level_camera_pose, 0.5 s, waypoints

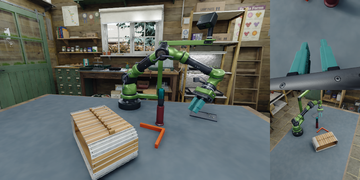R 310 271 613, -57 80 -19, -32 0 95, 24. Camera 366, 0 26 97, 100 0 0
R578568403443580481468500595024

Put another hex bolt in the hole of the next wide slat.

R612580424480597487446500584024
